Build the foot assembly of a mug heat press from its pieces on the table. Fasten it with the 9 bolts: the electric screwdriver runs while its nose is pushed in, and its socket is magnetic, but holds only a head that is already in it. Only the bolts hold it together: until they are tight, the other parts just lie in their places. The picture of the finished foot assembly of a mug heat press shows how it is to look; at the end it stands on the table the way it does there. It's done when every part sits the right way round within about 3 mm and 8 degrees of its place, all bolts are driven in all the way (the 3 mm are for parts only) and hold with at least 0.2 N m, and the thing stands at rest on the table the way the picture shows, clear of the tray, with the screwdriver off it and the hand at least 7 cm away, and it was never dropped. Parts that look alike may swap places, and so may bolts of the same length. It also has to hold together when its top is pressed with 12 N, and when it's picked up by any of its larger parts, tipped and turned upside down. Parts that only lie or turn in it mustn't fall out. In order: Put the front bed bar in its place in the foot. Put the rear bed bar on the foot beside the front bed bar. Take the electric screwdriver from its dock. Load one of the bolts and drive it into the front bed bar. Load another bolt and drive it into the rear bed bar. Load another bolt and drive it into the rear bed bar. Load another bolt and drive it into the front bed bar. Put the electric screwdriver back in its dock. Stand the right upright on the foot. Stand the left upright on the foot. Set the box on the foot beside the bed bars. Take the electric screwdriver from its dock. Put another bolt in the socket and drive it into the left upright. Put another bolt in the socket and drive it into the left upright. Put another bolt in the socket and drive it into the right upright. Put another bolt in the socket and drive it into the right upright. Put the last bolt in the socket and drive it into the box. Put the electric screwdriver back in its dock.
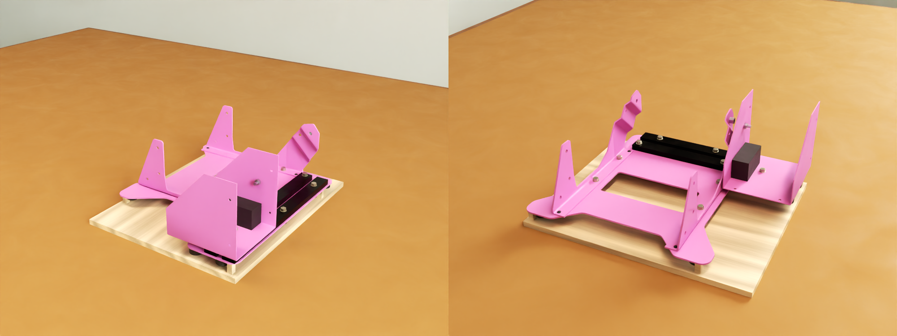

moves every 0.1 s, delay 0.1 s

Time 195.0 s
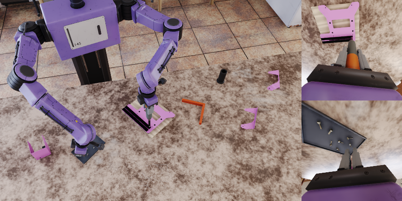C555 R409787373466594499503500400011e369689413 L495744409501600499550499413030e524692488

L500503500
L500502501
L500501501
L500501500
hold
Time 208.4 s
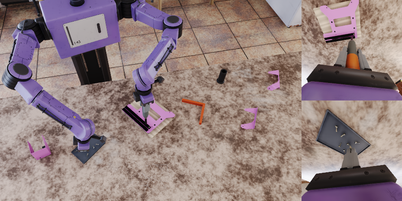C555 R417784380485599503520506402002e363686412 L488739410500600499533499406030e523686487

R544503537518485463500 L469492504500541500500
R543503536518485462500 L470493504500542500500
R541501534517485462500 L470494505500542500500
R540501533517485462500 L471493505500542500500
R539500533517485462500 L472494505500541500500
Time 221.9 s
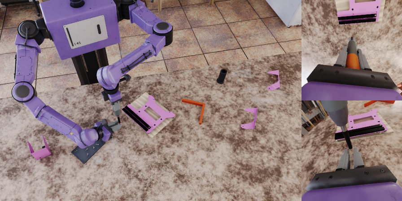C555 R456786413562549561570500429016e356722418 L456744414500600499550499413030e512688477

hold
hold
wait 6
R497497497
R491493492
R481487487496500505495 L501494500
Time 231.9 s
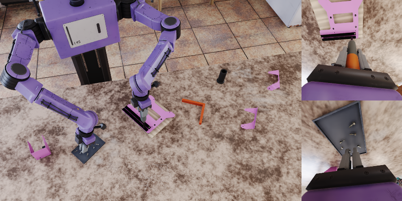C555 R414787377475594476568500427011e364686412 L488748409501600499550499413030e522688485

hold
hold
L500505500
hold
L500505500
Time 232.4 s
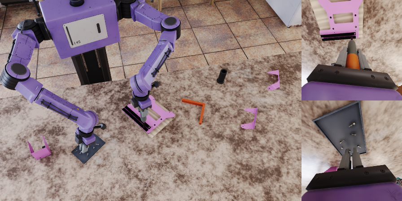C555 R414787377475594476568500427011e364686412 L488748409501600499550499413030e522688485

hold
R501495500 L500505500
R501485500
R501476500500506497503 L500505500
R501472501501517493500 L500505500
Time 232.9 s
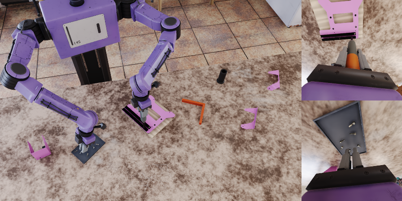C555 R414784378475594476568500427012e363684413 L488749409501600499550499414030e522688485

R499474503501528489496
R498479507502536486500 L500505500
R496484510503540485500
R494487512503542485500 L500506500
R494488513504542486500
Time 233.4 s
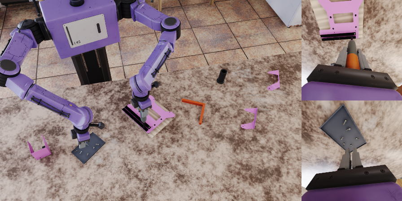C555 R413775380483598487533493406010e353682413 L488749409501600499551499414030e522688485

R494487513504540487500
R495487511504537488500
R495487510504533490500
R496493507504527492500
R497504505503520495500
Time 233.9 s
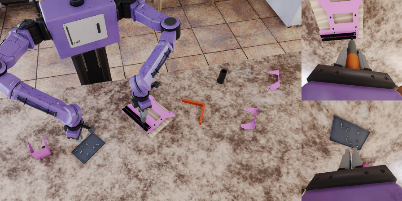C555 R411770385496600498480497402010e341682414 L488749409501600499550499414030e522688485

R499511503502512497500
hold
hold
hold
hold
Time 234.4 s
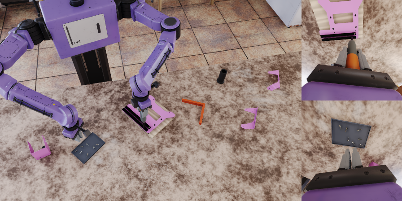C555 R410772386500600500466500406010e339684415 L488749409501600499550499414030e522688485

hold
hold
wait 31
R500498499
R500490499
R500482498500497501504
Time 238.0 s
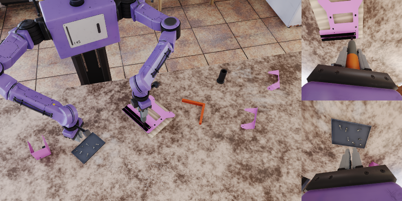C555 R410772386499600500466500406010e339684415 L488749409501600499550499414030e522688485

R499484492499488504500
R498493486499477507500
R497505482498468510497
R497512482497462511500
R497517484497460512500
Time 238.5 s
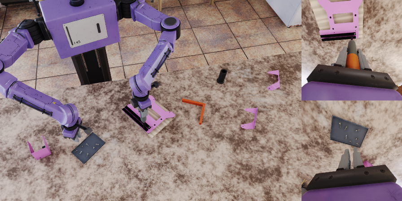C555 R410768382493600497490497401011e344681414 L488749409501600499550499414030e522688485

R497518486497459513500
R497519486497459513500
R497520487497460513500
R497519487497462512500
R498519488497465510500 L500506500
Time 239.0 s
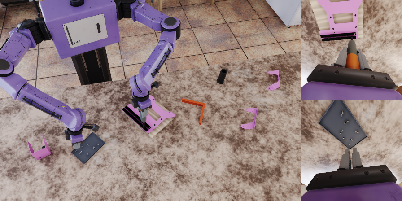C555 R408776377480597486545496411011e353681413 L488749409501600499550499414030e522688485

R498520490497470509500
R499522492498476507500
R500523495499484505500
R501521497499492502500
R501515499
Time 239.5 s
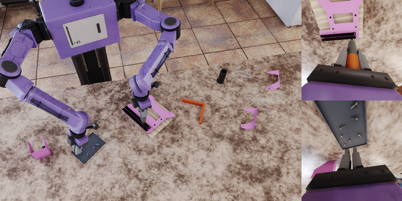C555 R408783373477594475573500432011e357683412 L488749409501600499550498414030e522688485

hold
R500504500500500500500
hold
hold
hold
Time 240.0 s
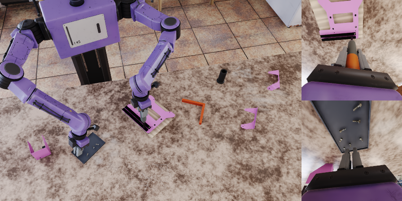C555 R408787373477594474575500433011e358685412 L488749409501600499550499414030e522688485

R501500499
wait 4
R500502500
R500504500500501500500
R500507501500502500500
R500508501500503500500
R501508501
